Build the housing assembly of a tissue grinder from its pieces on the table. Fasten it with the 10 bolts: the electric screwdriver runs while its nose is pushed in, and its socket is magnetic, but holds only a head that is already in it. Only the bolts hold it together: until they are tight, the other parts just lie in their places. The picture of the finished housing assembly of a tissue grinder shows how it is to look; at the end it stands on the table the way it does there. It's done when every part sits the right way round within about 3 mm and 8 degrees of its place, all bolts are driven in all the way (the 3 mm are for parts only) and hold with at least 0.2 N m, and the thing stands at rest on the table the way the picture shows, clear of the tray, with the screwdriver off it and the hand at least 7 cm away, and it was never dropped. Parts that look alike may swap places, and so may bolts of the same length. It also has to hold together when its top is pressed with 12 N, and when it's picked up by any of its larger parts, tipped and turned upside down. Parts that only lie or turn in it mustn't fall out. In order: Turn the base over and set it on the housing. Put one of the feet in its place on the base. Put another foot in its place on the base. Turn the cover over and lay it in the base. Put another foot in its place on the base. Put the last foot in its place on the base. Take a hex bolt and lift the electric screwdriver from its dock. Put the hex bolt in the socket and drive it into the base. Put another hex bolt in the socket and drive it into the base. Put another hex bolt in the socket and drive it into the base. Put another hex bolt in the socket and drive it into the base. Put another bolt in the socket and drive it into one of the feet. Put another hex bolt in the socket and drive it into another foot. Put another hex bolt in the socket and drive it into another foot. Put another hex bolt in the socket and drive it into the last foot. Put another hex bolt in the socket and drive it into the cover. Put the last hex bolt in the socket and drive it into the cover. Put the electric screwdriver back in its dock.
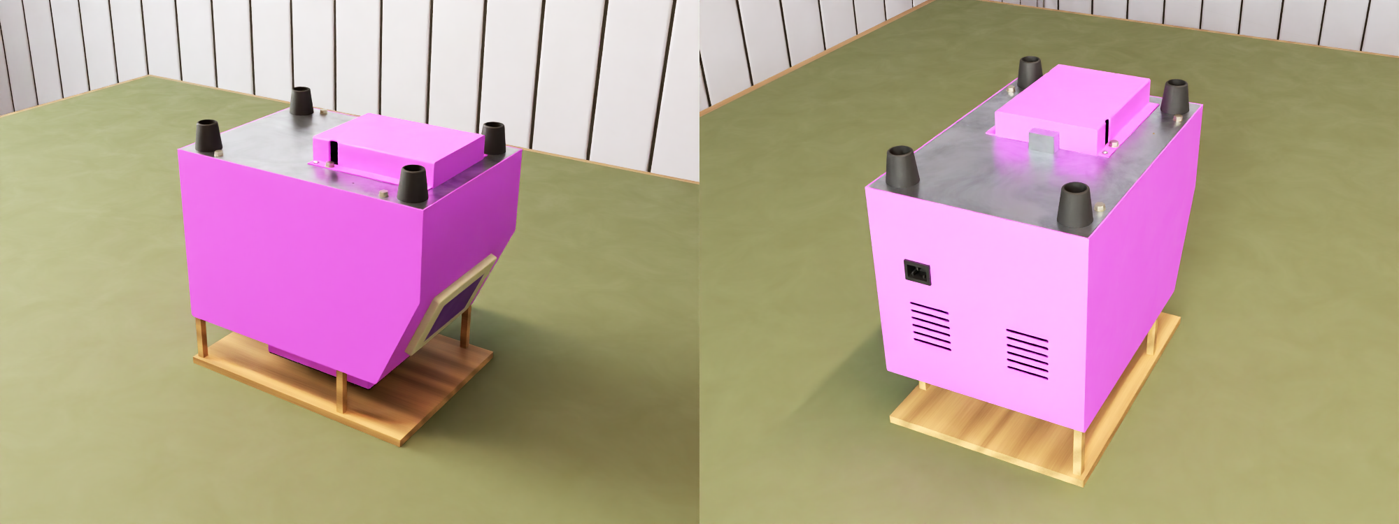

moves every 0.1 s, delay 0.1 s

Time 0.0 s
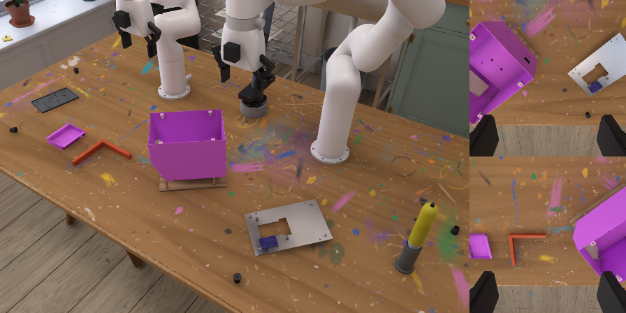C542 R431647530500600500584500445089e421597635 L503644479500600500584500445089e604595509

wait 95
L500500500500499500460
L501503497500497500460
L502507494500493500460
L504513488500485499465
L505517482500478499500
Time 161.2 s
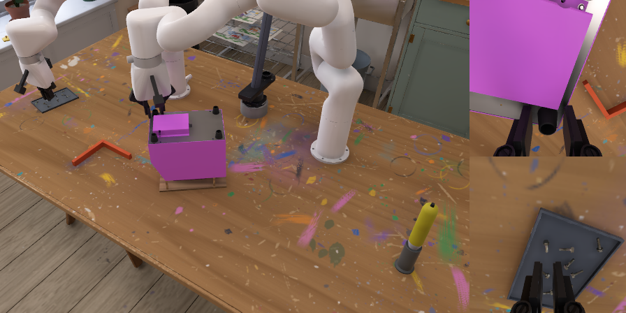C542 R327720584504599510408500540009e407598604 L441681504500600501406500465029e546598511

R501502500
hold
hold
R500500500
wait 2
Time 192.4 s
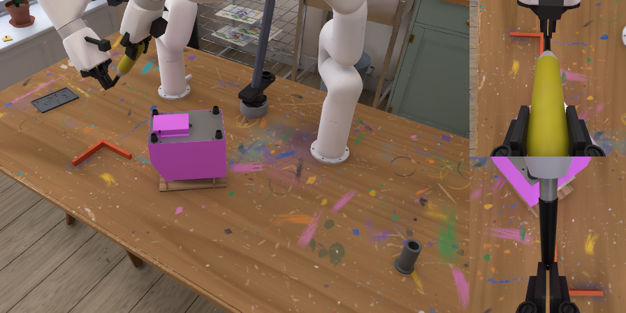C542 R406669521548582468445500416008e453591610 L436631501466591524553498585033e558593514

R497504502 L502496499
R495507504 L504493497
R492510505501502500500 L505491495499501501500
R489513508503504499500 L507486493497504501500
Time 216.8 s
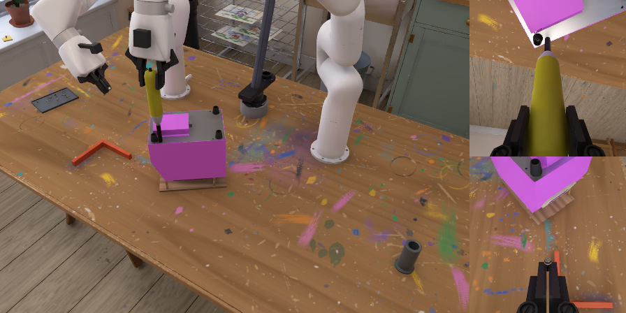C542 R402674524559571461445500417001e447591605 L448638474492597476595500469033e556594513

hold
hold
L500510500
hold
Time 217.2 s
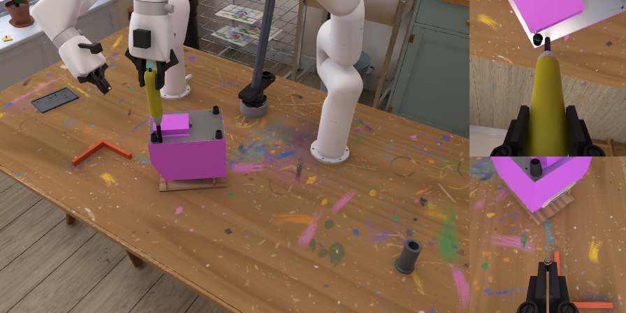C542 R402674524559571461445500417001e447591605 L448638474492597476595500469033e556594513

hold
hold
hold
hold
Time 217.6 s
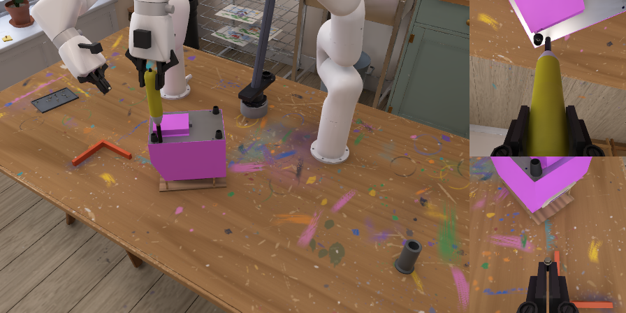C542 R402674524559571461445500417001e447591605 L448638474492597476595500470033e556594513

hold
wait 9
L500508500
L500505500
L500501500
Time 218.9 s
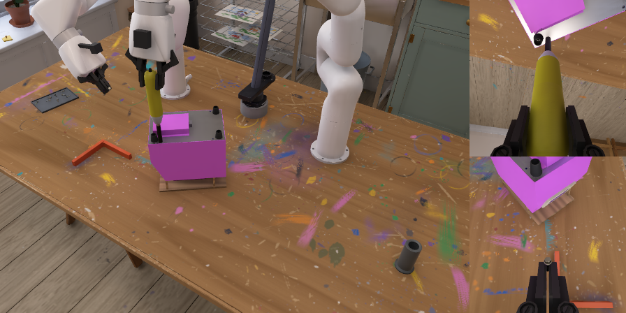C542 R402674524559571461445500417001e447591605 L448638474492597476595500469033e556593513

L500496501
L500490500
L500481500
L500472502501501502500
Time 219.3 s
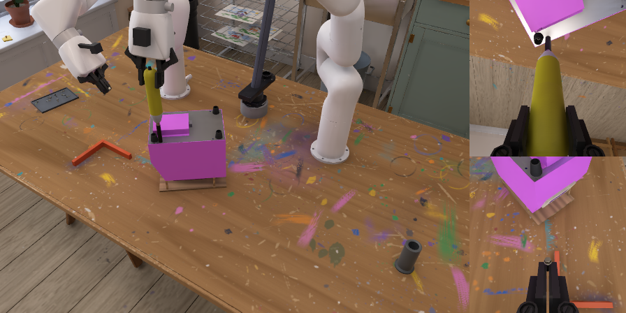C542 R402674524559571461445500417001e447591605 L448634474492597476595500469033e555594513

R500499500 L499471506502501505500
L497477512505503509500
L495478519507504514500
L492482527509506519500
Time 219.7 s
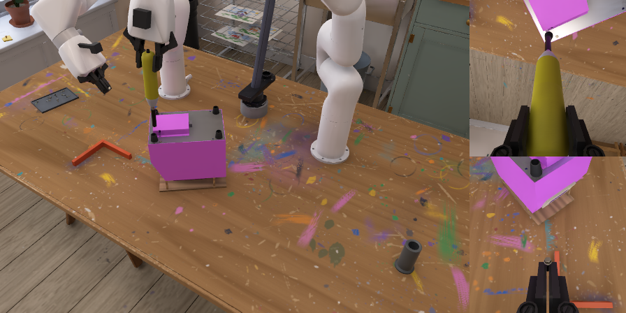C542 R402674524559571461445500417001e447591605 L447625477483597481594510466033e557593513

L488491535511507522500
L485502538513507523500
L483509539513507524500e534497504
L485515534511506520500
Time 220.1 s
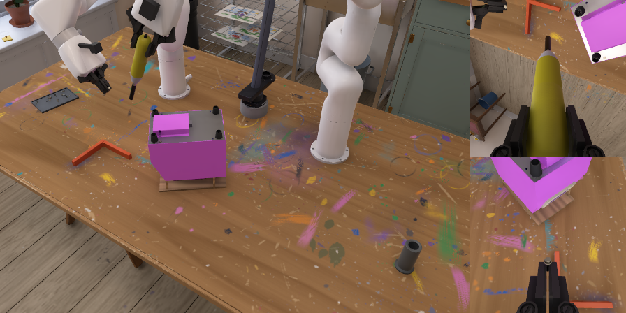C542 R402674524559571461445500417001e447591605 L442623491453588499582543463033e571590516

L487515527508505516500
L491511516505503511500
L494508510503502507500
L497505505
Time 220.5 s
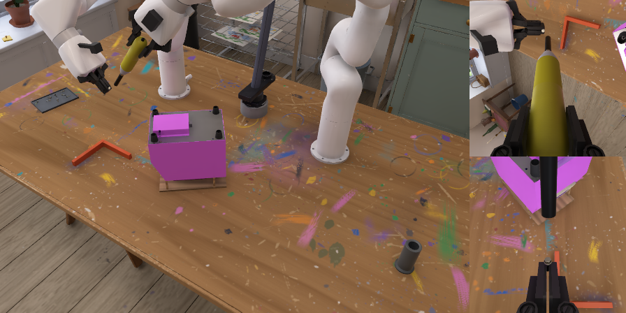C542 R402674524559571461445500417001e447591605 L437629502436576511569563463033e579590517

L499501502501500501500
hold
hold
hold
L500499499501500501500
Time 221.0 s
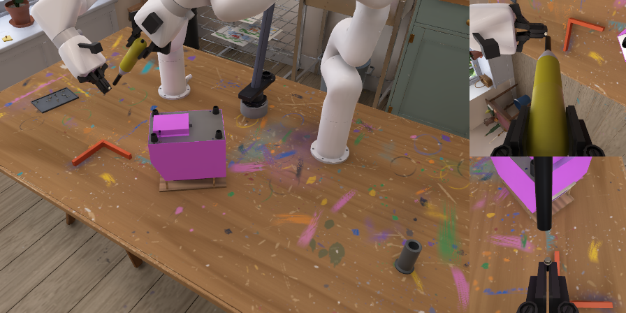C542 R402674524559571461445500417001e447591605 L436630502436576511568563463033e578590517

hold
hold
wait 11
R502498499
R504496498
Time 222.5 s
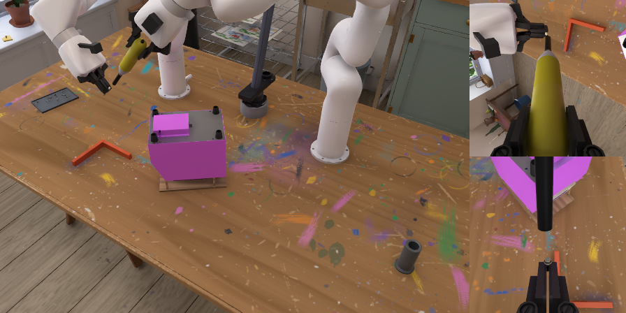C542 R402674524559571461445500417001e447591605 L436630502435575512568564464033e579590517

R506494497
R507493497
R507492497
R506493497
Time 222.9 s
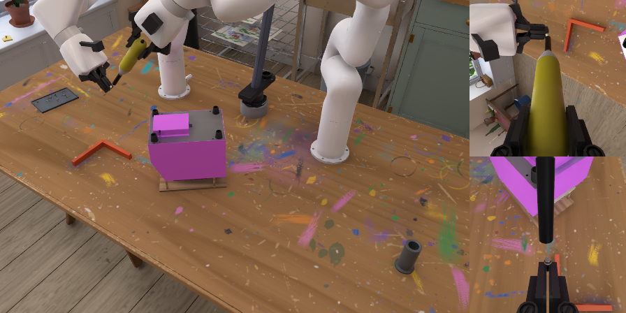C542 R405671523559571461445500417001e450591606 L436630502435575512568564464033e578590517

R505494497
R503495498
R502496498
R501497499
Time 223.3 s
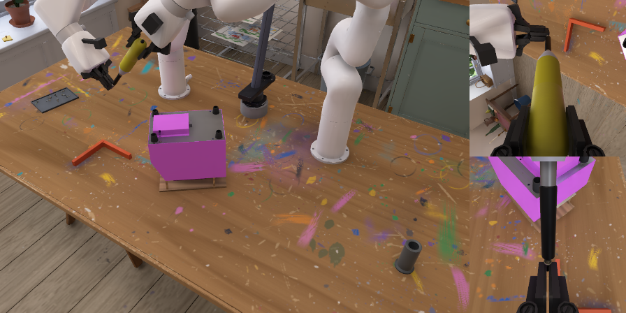C542 R406669522559571461445500417001e451591606 L436630502435575512568564464033e578590517

R502497499
R502497499
R502498498
R502499499
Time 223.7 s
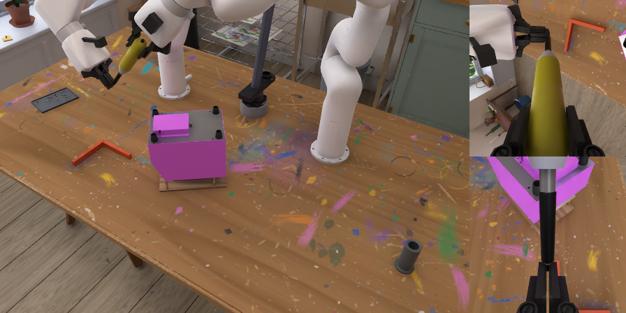C542 R407668522559571461445500417001e452591606 L436630502435575512568564464033e579590517

R503500498 L499501501
L498501501502497499500
R502500499500499501500 L498501501504494498500
L498502501507490497500
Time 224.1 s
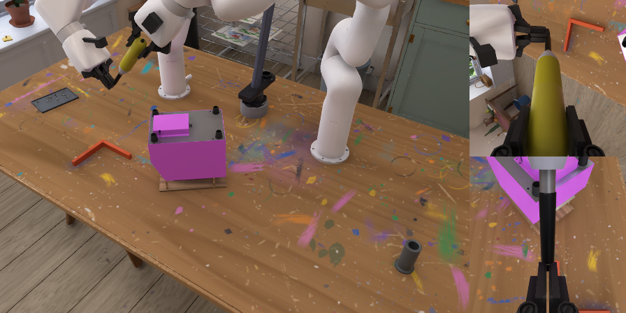C542 R407668521559571461445500417001e452591606 L436629502436576512569563465033e578590517

R502499499501500502500 L499502501509487496500
L499501501510485494500
R502499500501500502500 L499500501510484494500
R501499500501500502500 L498501501511484494500
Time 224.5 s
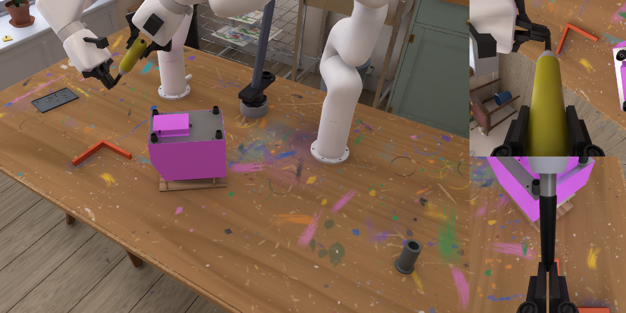C542 R407668521557573462445500417001e453591606 L436630502440580510578561484033e576590517

R502499500501499502500 L499501499511484494500
R502500500501499501500 L499500500510484494500
R501499500501499501500 L499500500510484495500
R500499500502500502500 L498500500510484495500
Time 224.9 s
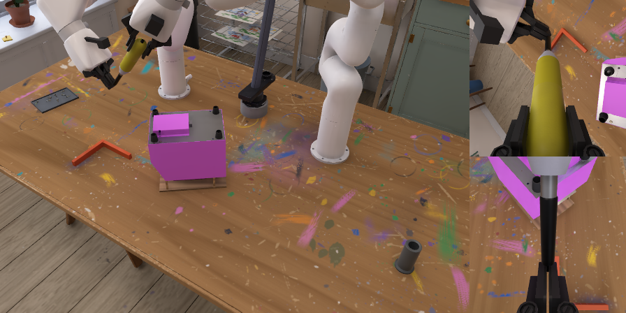C542 R408668522555575463445500417001e455592607 L436630502447584510584552511033e573590517

R501499501502500503500 L498500499510484494500
R501498501502500503500 L498499500510484494500
R501498500502500503500 L499500499510484495500
R501498499502499503500 L499500499510483494500
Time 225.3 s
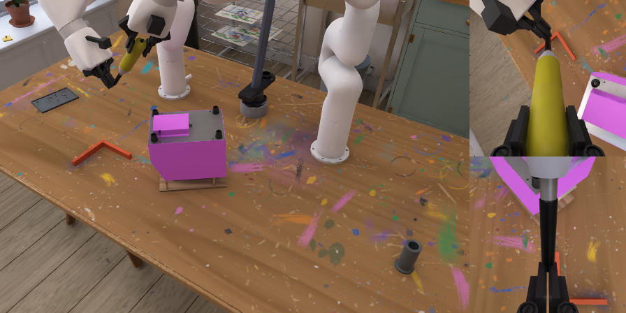C542 R407668522551579466444500417001e457592607 L436630502454588512584539539033e568591516

R501499499502499503500 L499500500510483494500
R500499500 L499500500510484494500
R500499500501500501500 L500500499510484495500
R500499500501500501500 L499500499510484494500
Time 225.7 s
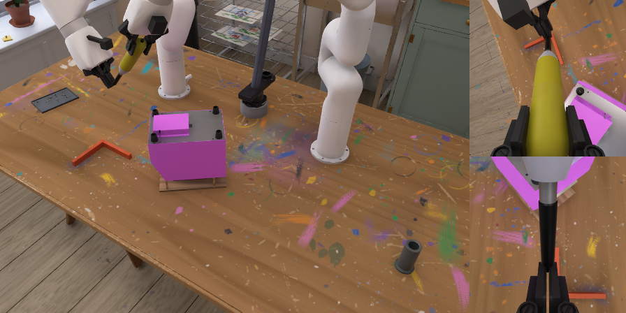C542 R407668522549581468445500417001e457592607 L436630502459590515577526559033e565591516

L499500499510484494500
L499500499510485494500
L499500500509485494500
L499499500508487495500
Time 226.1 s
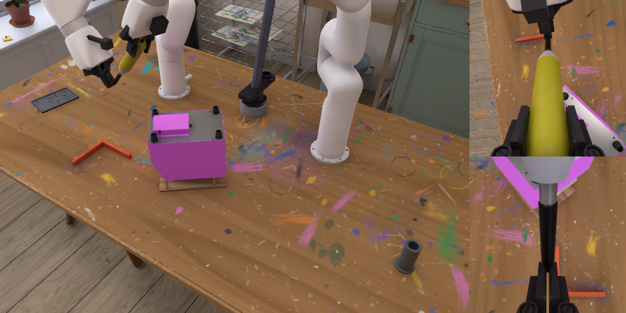C542 R407668522548582469445500417001e458592607 L436630502464591520564509576033e561592515

L499500499505490497500
L499500499503494499500
hold
hold
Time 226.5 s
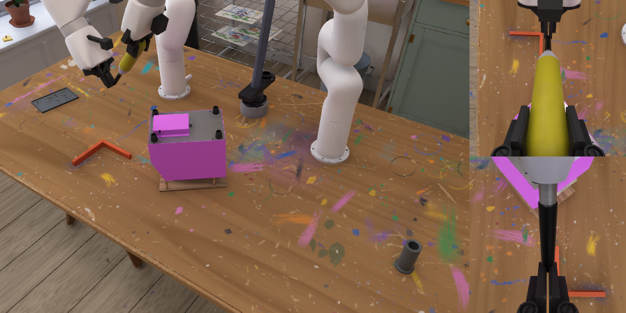C542 R407668522548582468445500417001e458592607 L436630502467592523553498585033e559593514

hold
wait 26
R501501500500500500514
R501501500500500500504
L500499499
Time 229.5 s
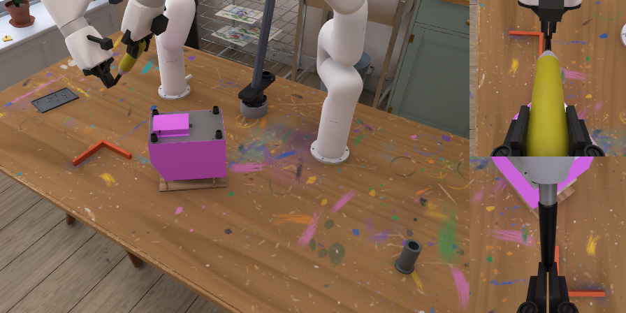C542 R407668521547582468444500417006e458592607 L436630502467592523553498585033e559593514

R499502501 L501497499
R497504502 L501495499
R495508504 L503493498
R492510506 L506491497499501500500
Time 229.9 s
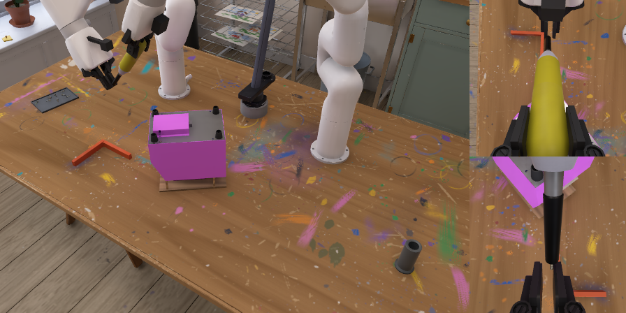C542 R407669522548582469445500417010e458592607 L437629502466591522552499585033e559593514

R488513509 L511486495497503500500
R483516514e492498494 L515484496495506500500
R479518519 L520483497492510500500
R474518524 L524486499489514498500
